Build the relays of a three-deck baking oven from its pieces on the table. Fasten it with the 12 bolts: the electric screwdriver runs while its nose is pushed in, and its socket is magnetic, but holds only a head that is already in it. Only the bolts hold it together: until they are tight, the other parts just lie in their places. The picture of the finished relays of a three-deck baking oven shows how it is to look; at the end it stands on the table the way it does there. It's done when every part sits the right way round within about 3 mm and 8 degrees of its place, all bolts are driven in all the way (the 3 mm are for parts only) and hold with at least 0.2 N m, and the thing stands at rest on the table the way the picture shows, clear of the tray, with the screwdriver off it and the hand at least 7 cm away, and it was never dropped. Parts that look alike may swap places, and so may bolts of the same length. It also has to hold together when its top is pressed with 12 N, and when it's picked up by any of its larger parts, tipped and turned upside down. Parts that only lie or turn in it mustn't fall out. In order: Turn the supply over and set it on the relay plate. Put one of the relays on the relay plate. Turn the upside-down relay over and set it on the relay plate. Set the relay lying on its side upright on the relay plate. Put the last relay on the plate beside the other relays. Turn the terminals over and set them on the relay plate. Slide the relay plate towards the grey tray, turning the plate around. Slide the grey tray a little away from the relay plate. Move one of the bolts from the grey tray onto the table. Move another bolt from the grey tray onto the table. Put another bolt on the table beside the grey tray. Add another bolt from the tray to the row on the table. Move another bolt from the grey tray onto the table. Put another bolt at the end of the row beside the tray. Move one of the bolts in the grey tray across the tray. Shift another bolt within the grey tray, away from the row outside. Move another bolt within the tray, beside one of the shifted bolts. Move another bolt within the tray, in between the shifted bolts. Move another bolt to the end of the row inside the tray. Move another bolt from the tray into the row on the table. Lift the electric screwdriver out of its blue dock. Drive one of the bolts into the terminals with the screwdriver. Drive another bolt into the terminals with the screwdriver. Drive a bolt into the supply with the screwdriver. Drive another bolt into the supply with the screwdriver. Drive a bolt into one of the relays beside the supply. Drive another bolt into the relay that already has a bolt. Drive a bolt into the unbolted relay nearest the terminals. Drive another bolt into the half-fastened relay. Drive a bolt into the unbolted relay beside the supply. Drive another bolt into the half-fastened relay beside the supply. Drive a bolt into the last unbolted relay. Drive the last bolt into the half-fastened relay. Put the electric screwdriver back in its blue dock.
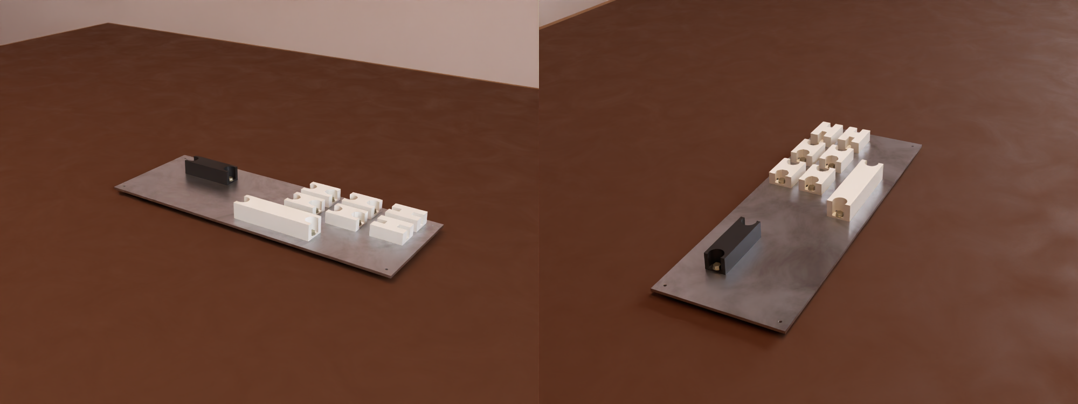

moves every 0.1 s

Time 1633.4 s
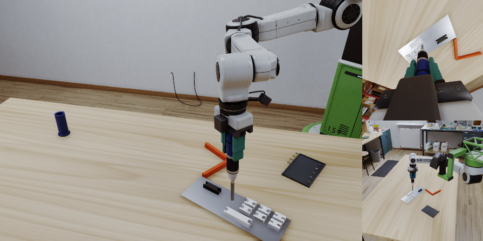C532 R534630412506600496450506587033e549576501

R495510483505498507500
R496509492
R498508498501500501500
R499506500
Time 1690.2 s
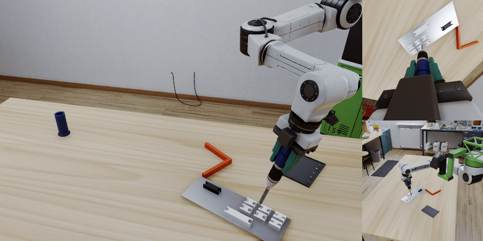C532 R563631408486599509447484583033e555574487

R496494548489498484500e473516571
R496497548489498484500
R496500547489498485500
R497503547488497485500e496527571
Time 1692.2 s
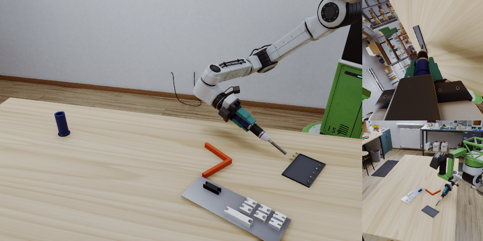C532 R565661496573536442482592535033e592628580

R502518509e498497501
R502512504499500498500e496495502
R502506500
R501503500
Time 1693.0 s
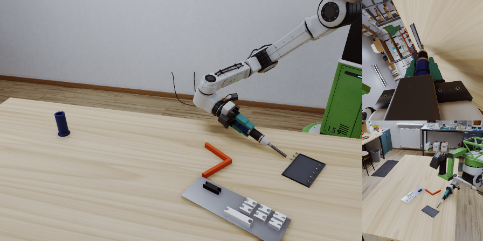C532 R566667498574531441486594532033e591628580

hold
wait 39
R501500499
R502500498
R504500497
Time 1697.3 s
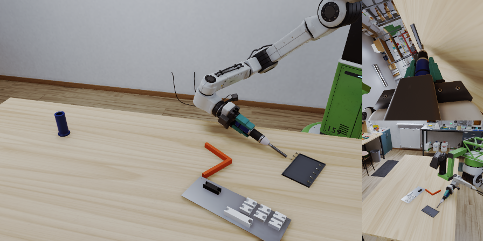C532 R566668498575531441486594531033e591628580

R504500497
R504500497
R503500498
R503500498
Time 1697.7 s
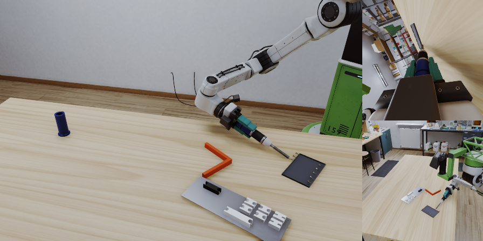C532 R568668497575530441487594531033e592629580

R502500498
R502500498
R502500498
R502500498
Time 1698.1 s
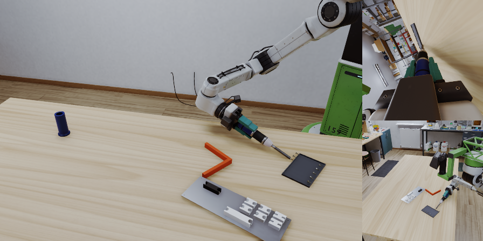C532 R569668496575530441487594531033e592629579

R502499498
R502499498
R502499498
R502500499
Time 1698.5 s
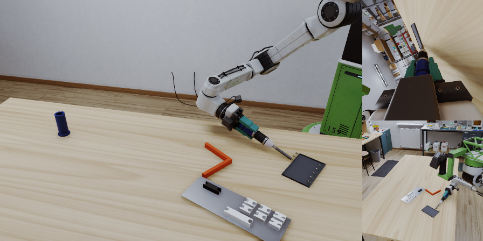C532 R569668495575530441487594531033e593630579

hold
hold
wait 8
R501499500
R500498500
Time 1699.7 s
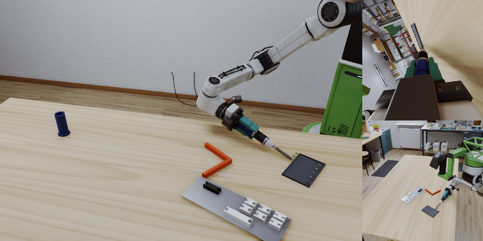C532 R570668495575530441487594531033e593630579

R498496501
R496494501
R494493498
R493493495
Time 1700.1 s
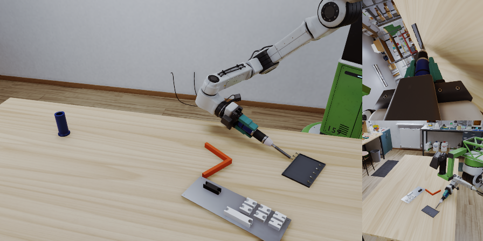C532 R568666495575531441486594531033e592629579

R493495494
R495498496
R497499498
hold
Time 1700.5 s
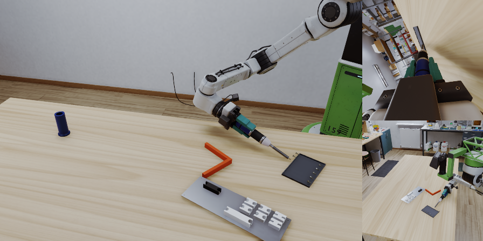C532 R566665493575531441486594531033e590628578

hold
hold
hold
hold
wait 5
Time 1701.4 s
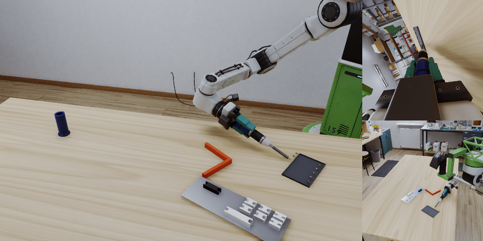C532 R566665493575531441486594531033e589628578

hold
hold
hold
hold
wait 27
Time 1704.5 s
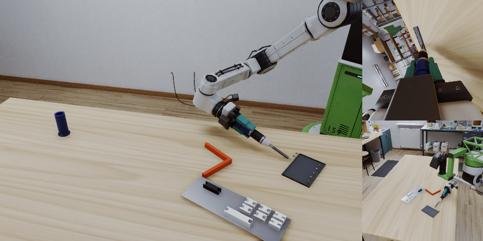C532 R566665493575531441486594531033e589628578

hold
hold
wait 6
R500497499
R500493498500500500500e496495503
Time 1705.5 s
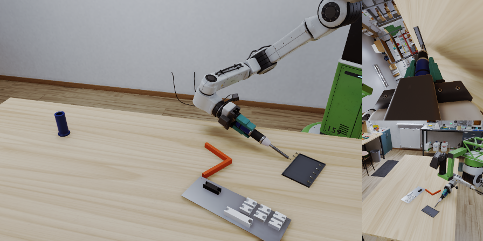C532 R566665493575531441486594531033e589628578

R497486493503500502500
R493479488505500505500
R490472480508501508500
R488468474510501510500
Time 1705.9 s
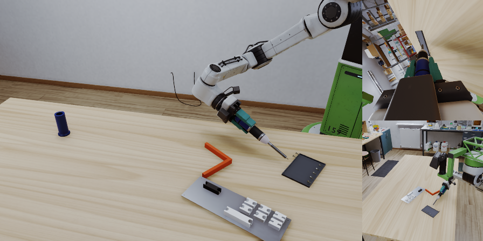C532 R562656487571543444478589541033e584623579

R487467467512501511500
R487468463513502512500
R487470460513502513500
R486473458513502514500
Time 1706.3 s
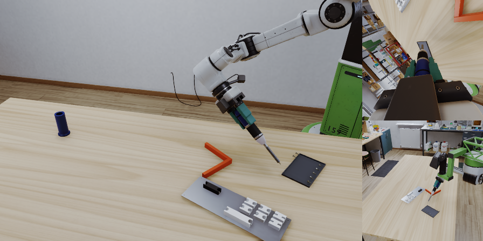C532 R557643471559566454463573558033e569611573

R486476455513503514500e459462464
R488477454513503514500
R489479454513503514500
R488481453513503514500
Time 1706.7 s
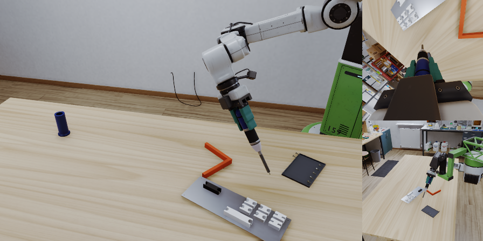C532 R552634452542585467453551572033e553595556

R489485452513503515500
R490488452513503515500
R491491452513504515500e489465434
R491494451513504515500
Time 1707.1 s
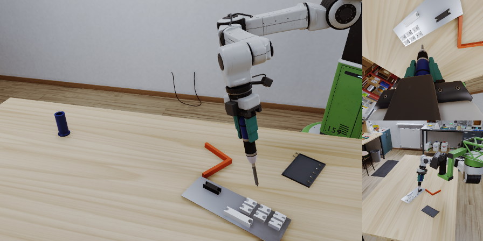C532 R547630431521596484448525582033e545581530

R492498454512503515500
R494502459510503514500
R495506468508503511500
R497508477506502507500
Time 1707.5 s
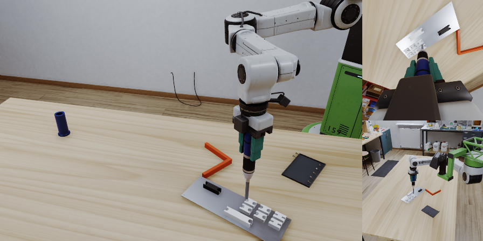C532 R546632415504600498449504586033e547573504

R497509488504501504500
R498509496e503500491
R498507500
R499503500
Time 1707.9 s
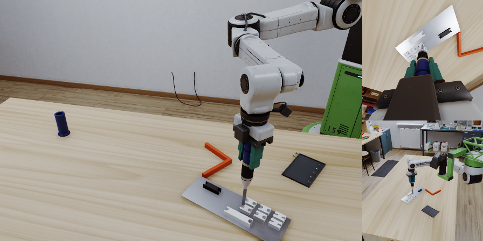C532 R545635413501600500449500586033e549573499

hold
R500499501
R500499501500500501500
hold
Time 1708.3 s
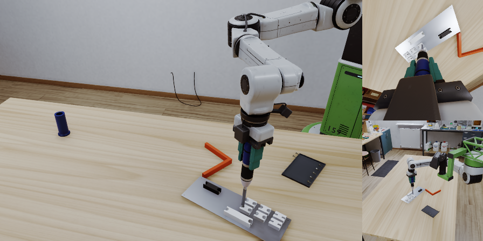C532 R545636413500600500449500586033e549573499

hold
hold
hold
hold
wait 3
